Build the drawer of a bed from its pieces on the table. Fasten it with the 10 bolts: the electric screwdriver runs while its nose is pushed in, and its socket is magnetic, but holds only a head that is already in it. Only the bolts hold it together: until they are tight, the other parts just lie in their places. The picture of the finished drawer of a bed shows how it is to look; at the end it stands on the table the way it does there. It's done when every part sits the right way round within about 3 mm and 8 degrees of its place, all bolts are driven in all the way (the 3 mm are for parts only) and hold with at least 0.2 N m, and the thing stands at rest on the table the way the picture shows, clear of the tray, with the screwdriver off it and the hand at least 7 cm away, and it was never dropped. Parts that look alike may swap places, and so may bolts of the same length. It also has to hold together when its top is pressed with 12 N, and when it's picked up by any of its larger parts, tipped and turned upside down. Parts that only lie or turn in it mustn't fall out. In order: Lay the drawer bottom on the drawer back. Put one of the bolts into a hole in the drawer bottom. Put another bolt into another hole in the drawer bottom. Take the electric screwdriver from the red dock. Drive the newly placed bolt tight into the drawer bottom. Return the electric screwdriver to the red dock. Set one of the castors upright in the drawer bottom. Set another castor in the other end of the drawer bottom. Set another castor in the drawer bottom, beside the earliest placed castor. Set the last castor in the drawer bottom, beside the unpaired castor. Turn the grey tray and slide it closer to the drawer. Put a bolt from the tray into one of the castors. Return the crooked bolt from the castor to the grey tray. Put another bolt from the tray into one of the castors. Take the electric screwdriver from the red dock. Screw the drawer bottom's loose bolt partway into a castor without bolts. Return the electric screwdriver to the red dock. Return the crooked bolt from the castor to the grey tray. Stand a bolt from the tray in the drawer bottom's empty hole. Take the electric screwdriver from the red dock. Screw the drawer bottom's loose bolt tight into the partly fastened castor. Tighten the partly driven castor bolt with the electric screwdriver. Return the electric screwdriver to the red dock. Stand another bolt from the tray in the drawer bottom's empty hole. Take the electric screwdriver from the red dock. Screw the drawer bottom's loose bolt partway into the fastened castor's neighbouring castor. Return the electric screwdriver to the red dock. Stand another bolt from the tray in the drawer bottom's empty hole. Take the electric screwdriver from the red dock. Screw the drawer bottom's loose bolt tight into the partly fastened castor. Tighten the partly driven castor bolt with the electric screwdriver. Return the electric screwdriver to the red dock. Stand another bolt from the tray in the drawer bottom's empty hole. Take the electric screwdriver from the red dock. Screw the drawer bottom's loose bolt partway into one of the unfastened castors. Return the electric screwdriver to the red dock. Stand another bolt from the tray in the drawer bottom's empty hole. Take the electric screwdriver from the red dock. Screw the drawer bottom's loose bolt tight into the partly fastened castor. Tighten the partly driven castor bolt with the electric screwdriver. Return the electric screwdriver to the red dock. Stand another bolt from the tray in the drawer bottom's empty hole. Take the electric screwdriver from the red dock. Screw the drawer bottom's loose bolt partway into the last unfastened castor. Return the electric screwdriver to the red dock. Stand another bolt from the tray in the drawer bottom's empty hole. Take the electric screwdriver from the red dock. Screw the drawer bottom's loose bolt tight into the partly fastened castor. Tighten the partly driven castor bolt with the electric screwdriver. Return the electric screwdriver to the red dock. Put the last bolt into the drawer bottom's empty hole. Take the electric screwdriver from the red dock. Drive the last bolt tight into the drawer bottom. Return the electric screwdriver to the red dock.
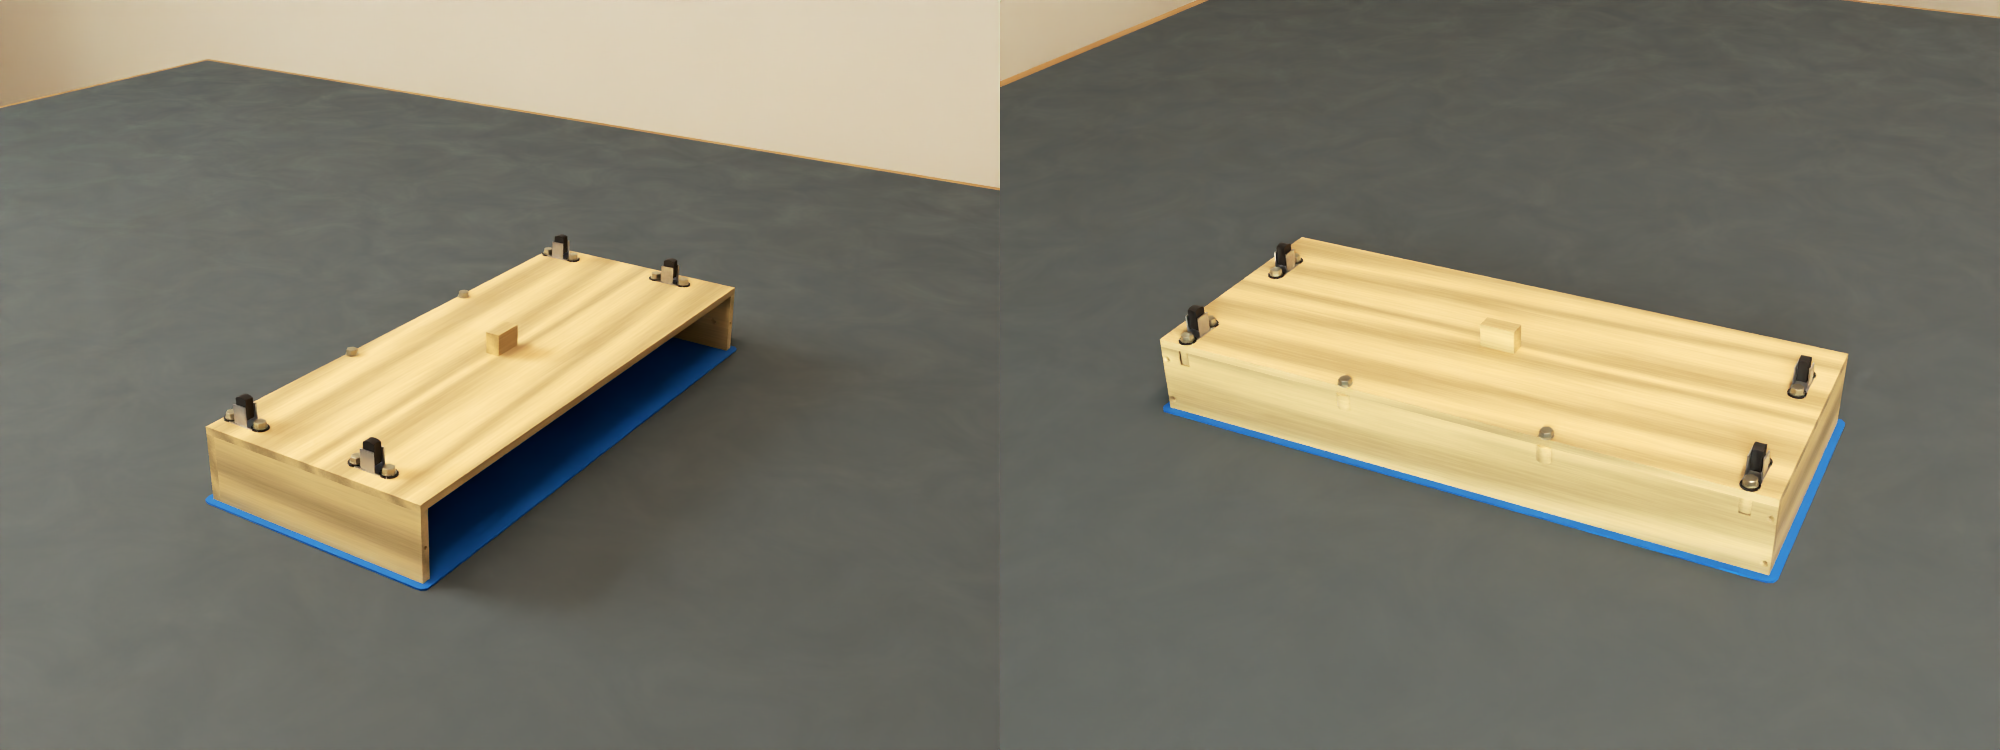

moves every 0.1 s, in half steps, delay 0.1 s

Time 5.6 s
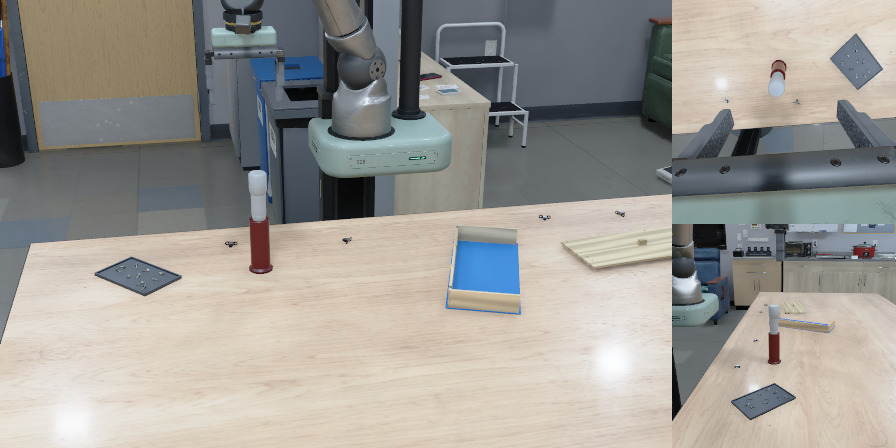C523 R456606639500600500402500481110e478537726

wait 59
R506496501500500500460
R521488503500500500460
R544484506500502500460
R566492508500506500500
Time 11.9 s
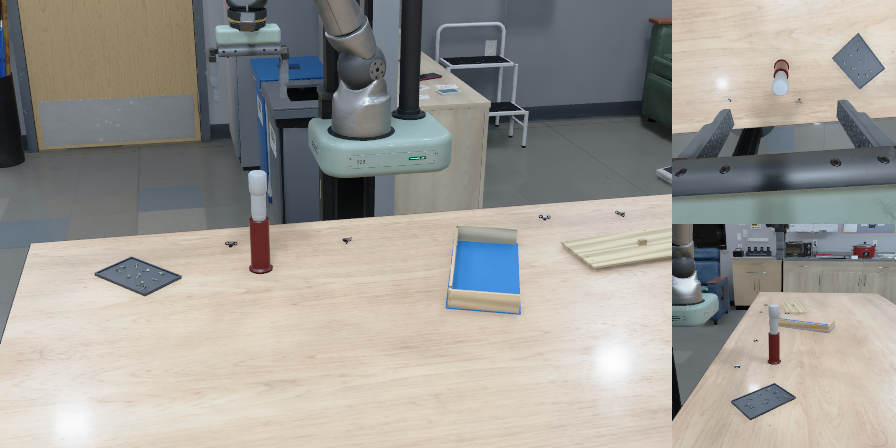C523 R461604640500600499402500481110e481535727

R584506511500510500500
R595516515500514500500
R598522515500518500460
R597528514500522500460
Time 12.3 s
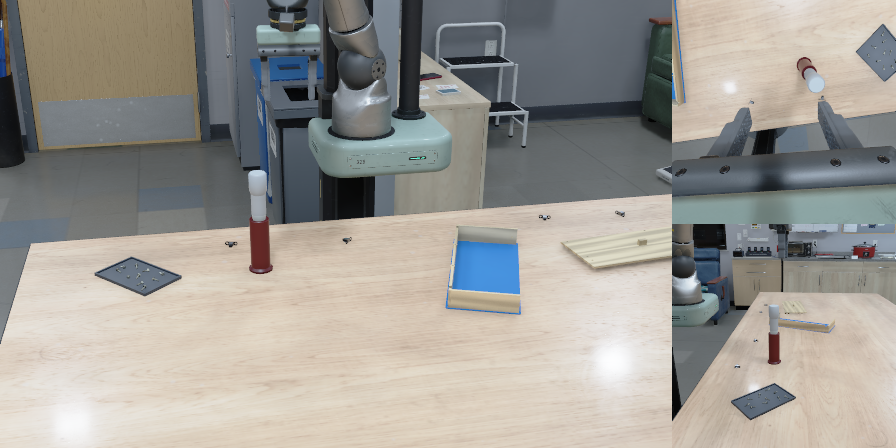C523 R478606642500600499401500490055e488532730

R597528511502522499500
R597526511502522499500
R597526511500522500500e524494504
R597526514499522498500
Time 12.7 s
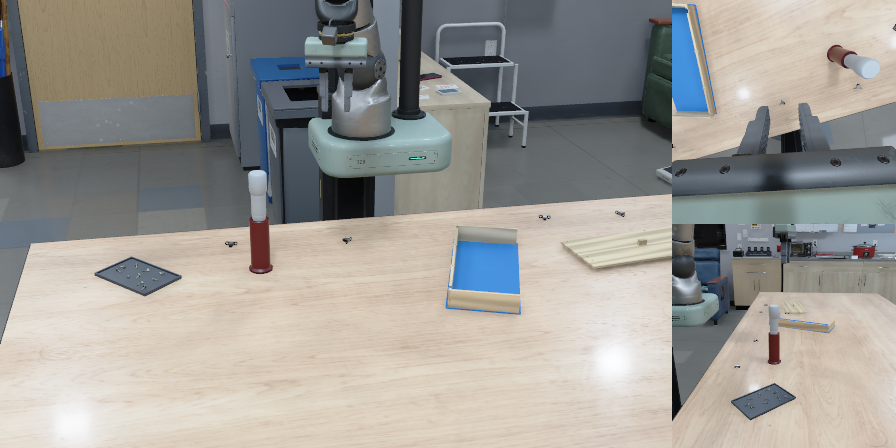C523 R502613645499600500400499509030e497529732

R594526513499522498500
R595528512500522500500
R597530514500522500500
R594528513500522500500
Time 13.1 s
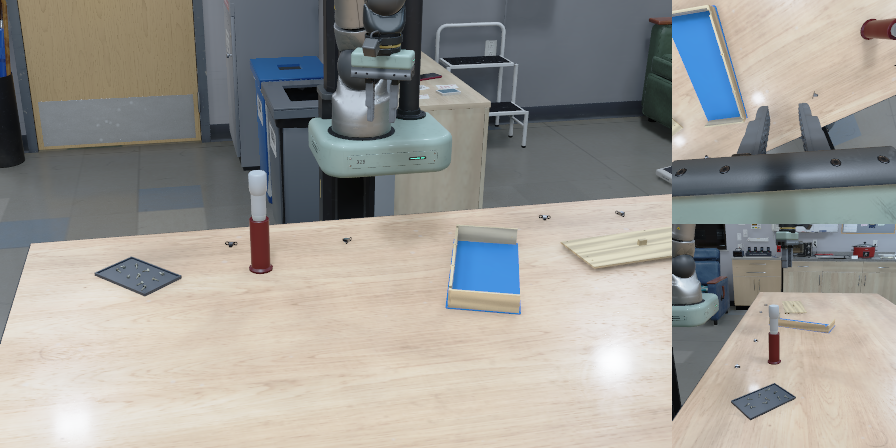C523 R524620649499600499403500526030e503528730

R594524513500522500500
R595524515500522497500
R597524514500524497500
R600524511500524500500e523512468
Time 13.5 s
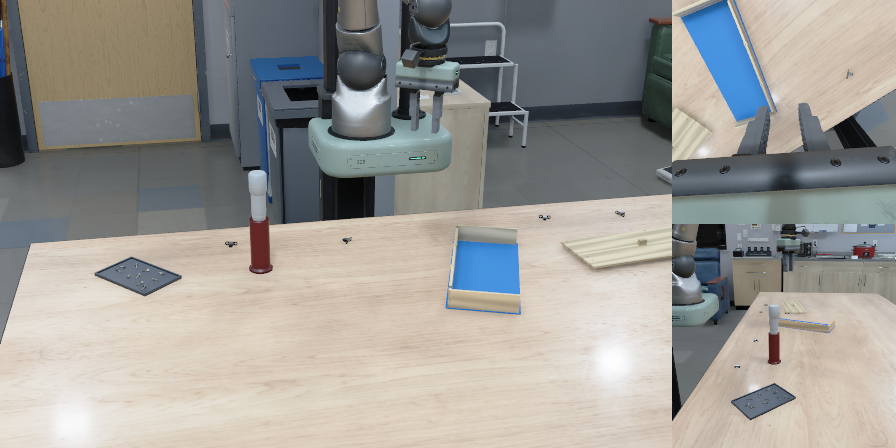C523 R545625652500600500410500543030e509530726

R601526510500522500500
R597528511499522498500
R593530512499522498500
R593530512500522500500
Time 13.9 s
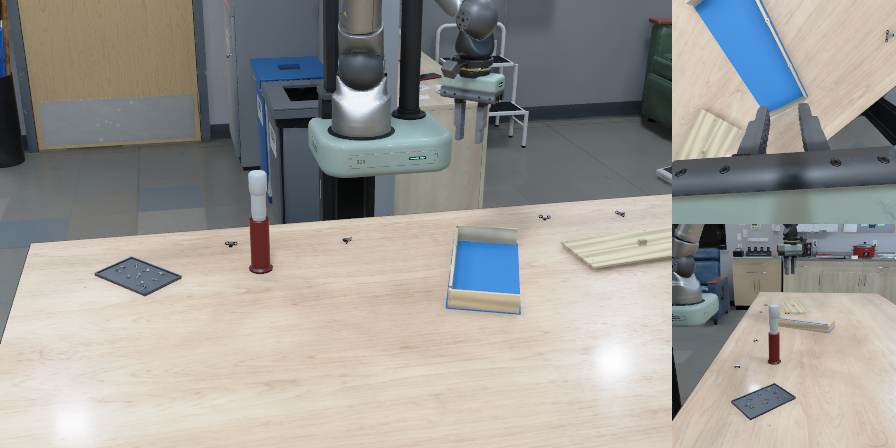C523 R566631654500600499418500558030e516533719

R595530512500522500500
R598528512500522500500
R595526512499522498500e549528468
R594526510499522498500
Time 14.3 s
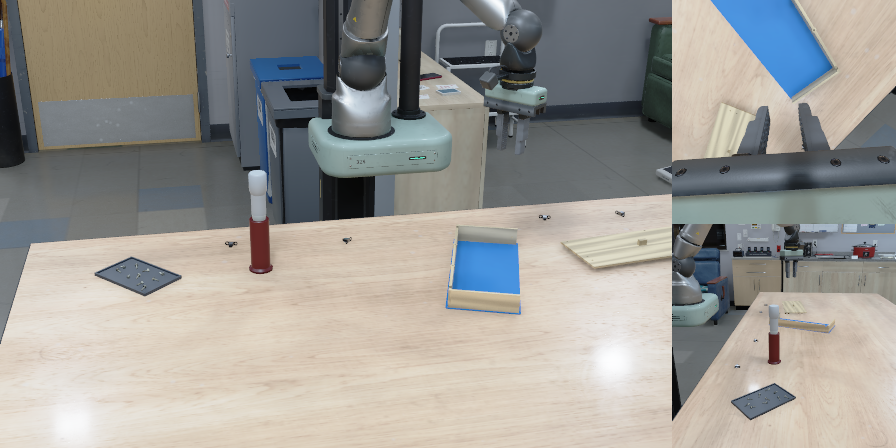C523 R588638657499600500429500571030e527539711

R594526510500522500500
R597526514500522500500
R598526515499522498500
R595526515499524498500
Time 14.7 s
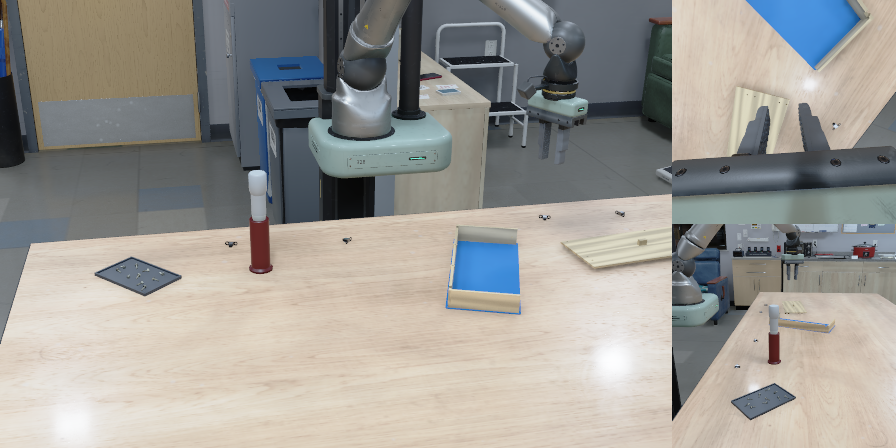C523 R609643660499600500443500582030e541546706

R594528513499524498500e563542485
R595528512499522498500
R594528510500520500500
R594530510500520500500
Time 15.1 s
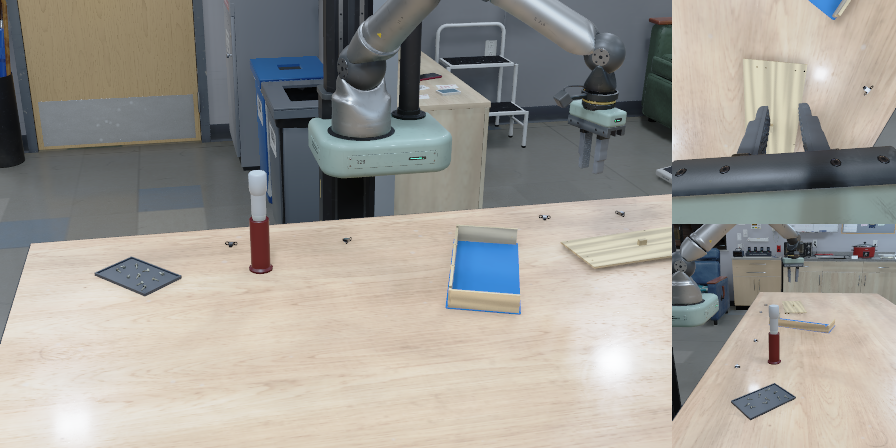C523 R630650663499600500458500591030e557557704

R591532510499518498500
R590532511499516498500
R584534511500510500500
R570536510500504500500
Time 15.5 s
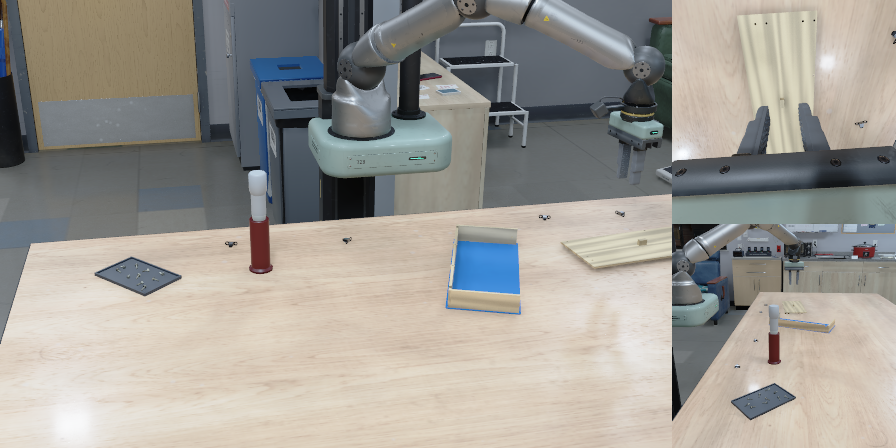C523 R650657666499600500469500595030e573572705

R550536508499502498500
R524536504
R506530501
R500516500
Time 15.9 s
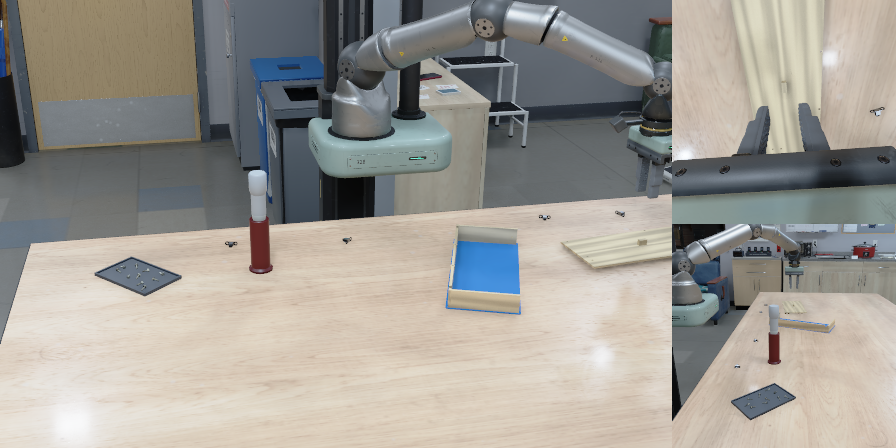C523 R656665667500600500470500595030e579580706

hold
hold
hold
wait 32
R500506500
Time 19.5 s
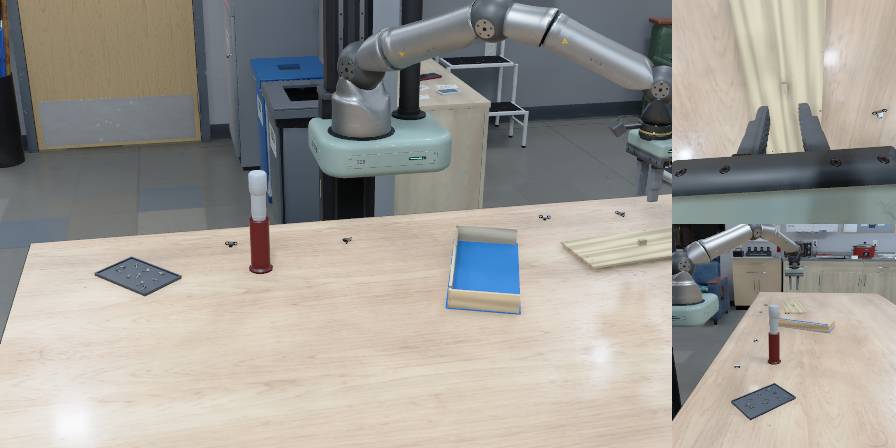C523 R656665667500600500470500595030e579579705

R500526500e501516492
R503548500
R503560500
R504560502
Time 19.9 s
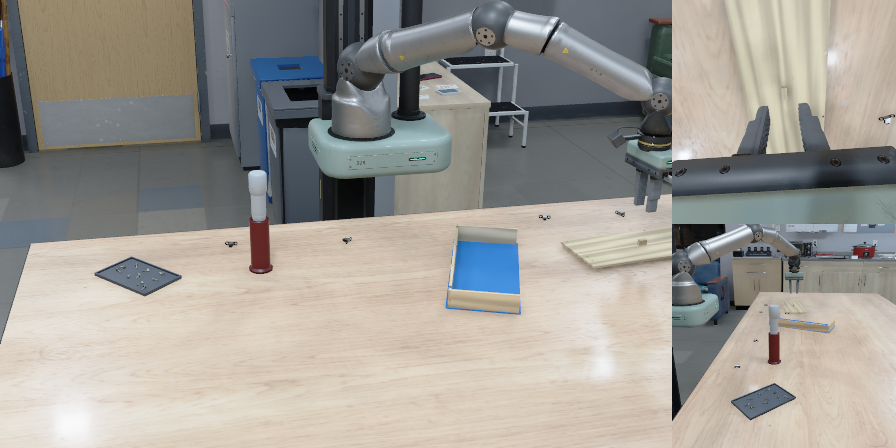C523 R657674667500600500470500595030e580584704

R504558502
R506552501
R506544501
R503536500
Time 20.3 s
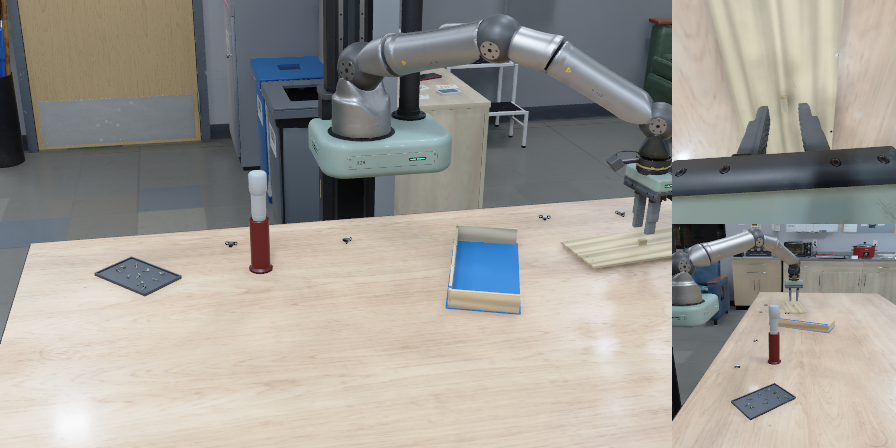C523 R658685667500600500470500595030e583592704

R501528502
R501524502
R501518502
R500510500
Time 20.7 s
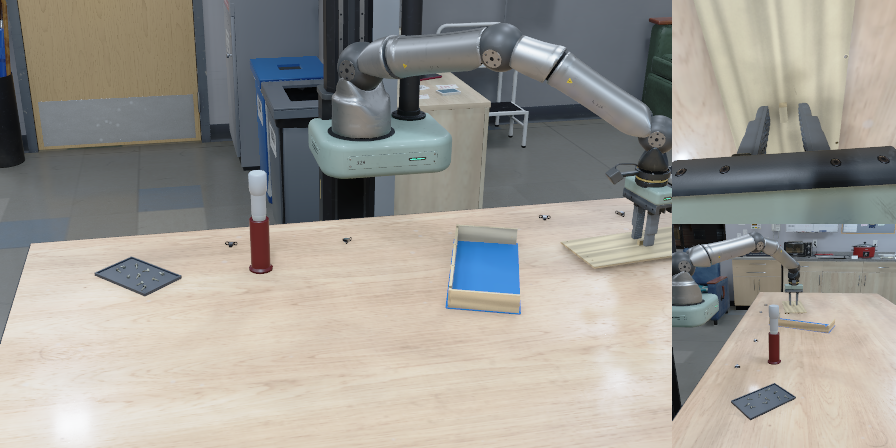C523 R658691668500600500470500595030e584595704

R500504500
hold
R500500500500500500470
hold
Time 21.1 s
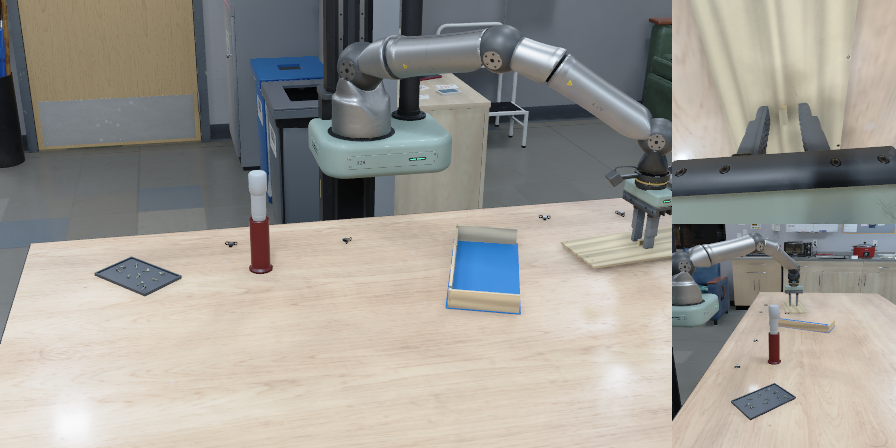C523 R658691668500600500470500595009e584595704

hold
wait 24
R500496500
R500480497
R495460494500498500500
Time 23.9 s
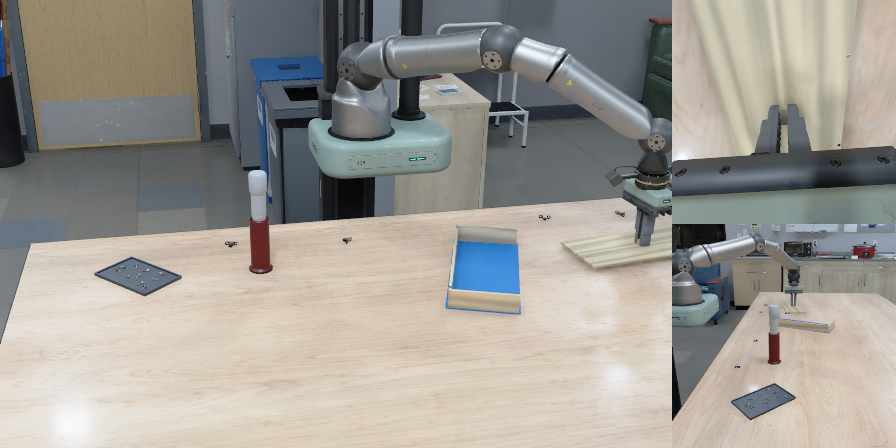C523 R658691668500600500470500595007e584595704

R470452489500490500500
R443456482500480500500e451438475
R430464478500472500500
R426474476501466502500
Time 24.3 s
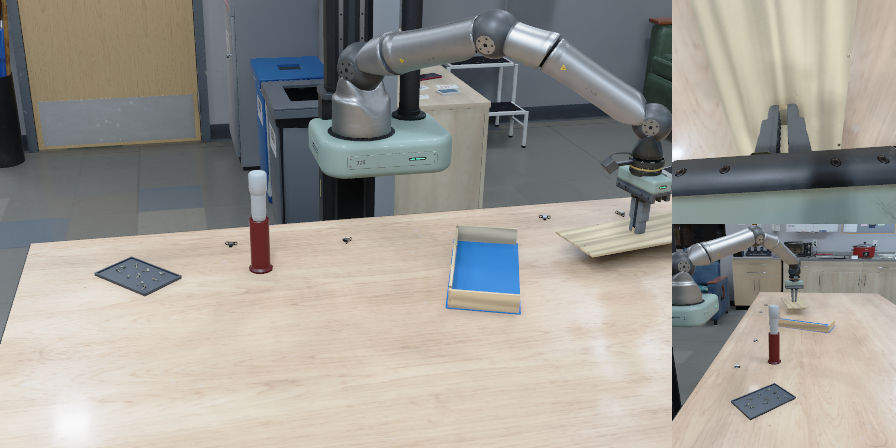C523 R652682665500600499462501593007e578585701

R422482474501466502500
R419486471501466502500
R418488469500466500500
R418490469500466500500e434470474
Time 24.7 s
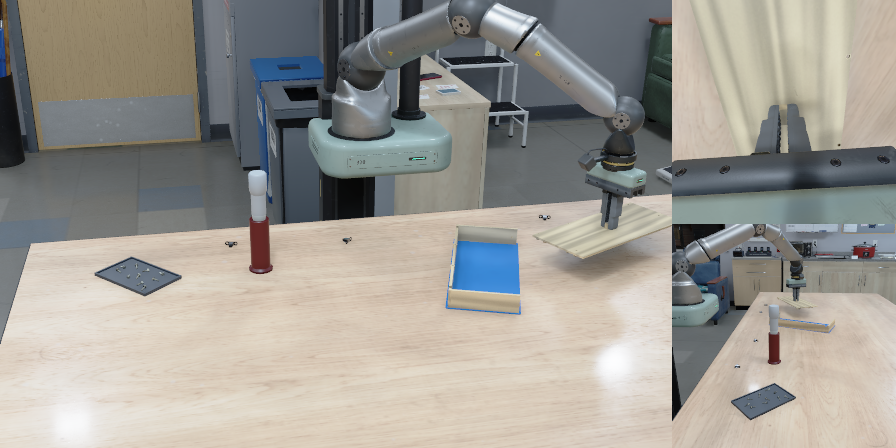C523 R635678659500600499439500580007e565574696

R419492471500466500500
R419492474501466502500
R420490475501466502500
R420492475500466500500
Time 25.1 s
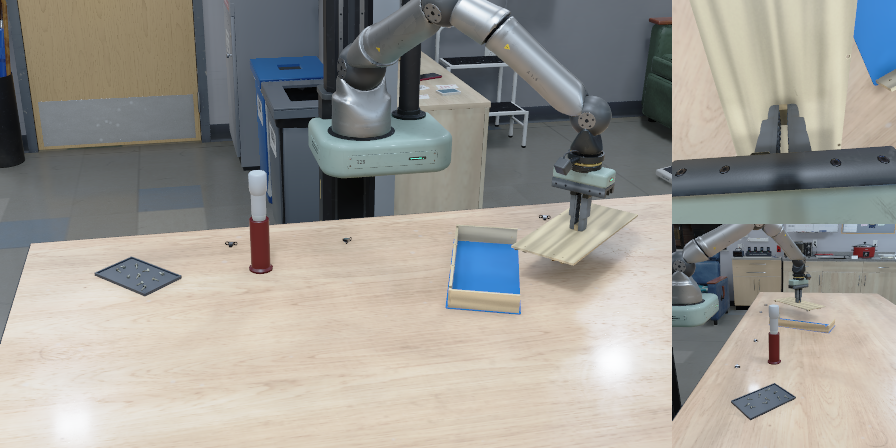C523 R614676652500600499418500558007e547567690

R418494477500466500500
R417494475500466500500e433486485
R420496475501466502500
R424500474501468502500
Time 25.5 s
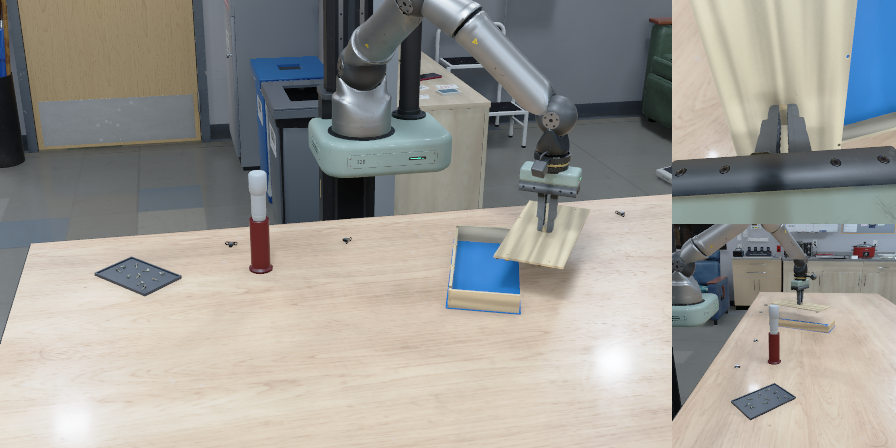C523 R596674646500600499406501534007e533563688

R433502478500476500500
R438504478500484500500
R456512484500490500500
R477518491
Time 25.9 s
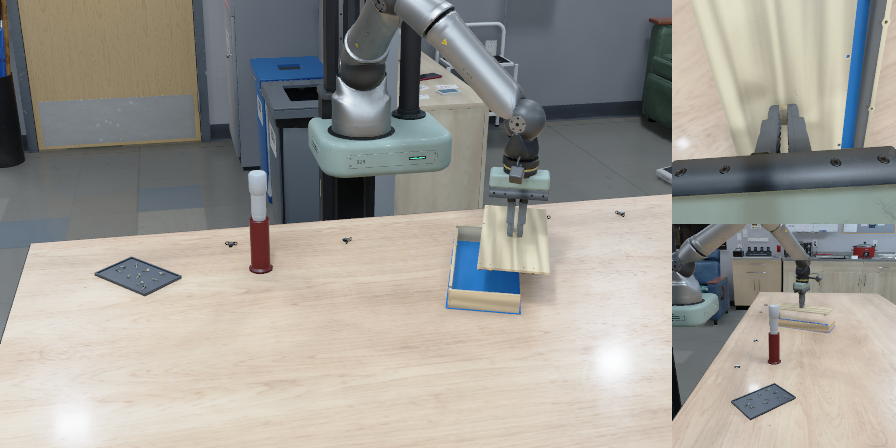C523 R582675641500600499402500518007e524562686

R490512498
hold
hold
hold
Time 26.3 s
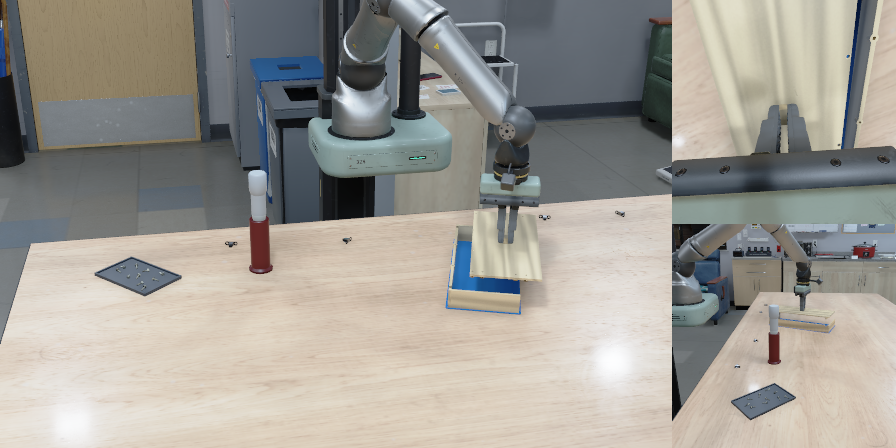C523 R580677641500600499401500517007e524563686

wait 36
R493504498
R480510498
R471516496
R469520494e480510491
R476522496
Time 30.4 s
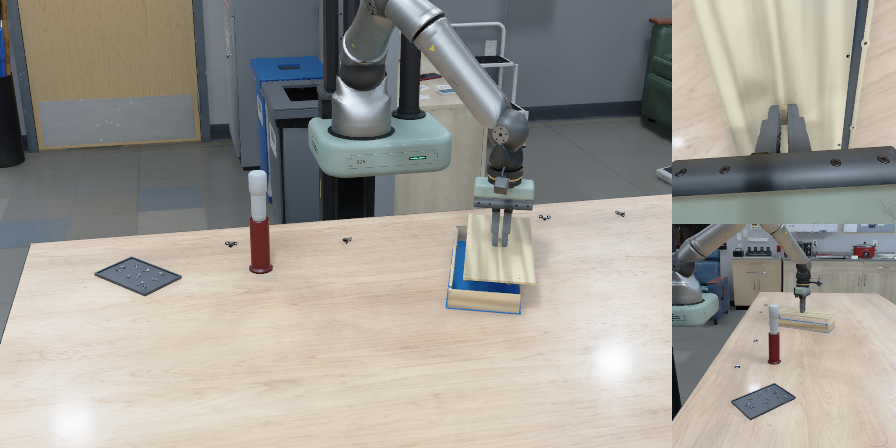C523 R575680640500600499401500517007e521564685

R486520499
R493514501
R491506502
R490500500
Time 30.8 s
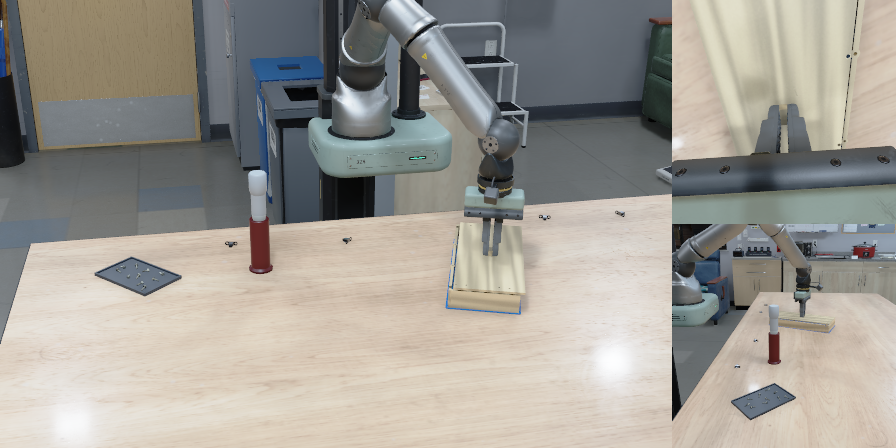C523 R573684639500600499401500517007e520565684

R490500500
R493500501
R493500501
R494500499
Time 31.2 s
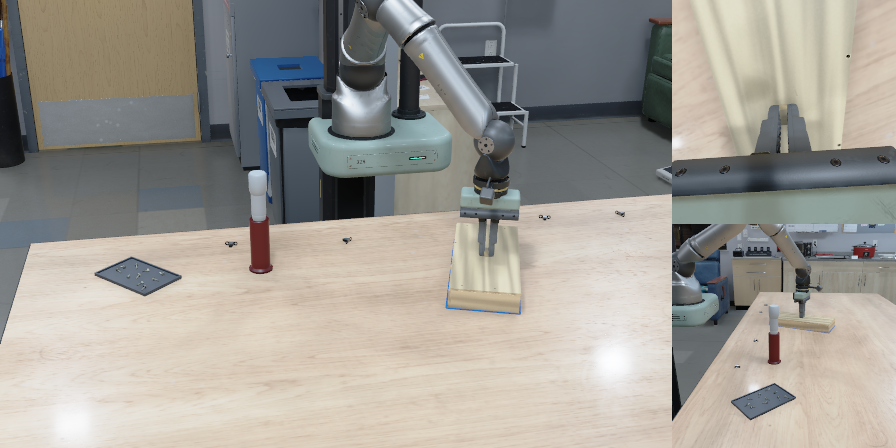C523 R571684640500600499401500517007e519565684

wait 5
R500500500
hold
hold
R502500499500500500523
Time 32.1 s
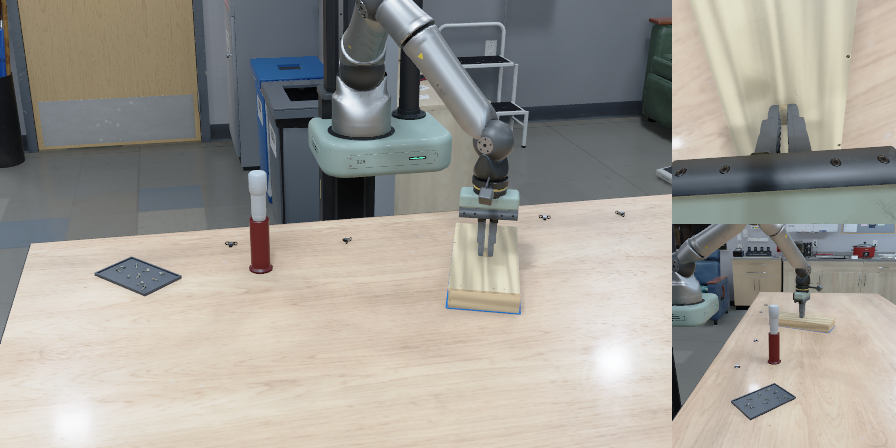C523 R570684640500600499401500517007e519565684

hold
R500500500
hold
hold
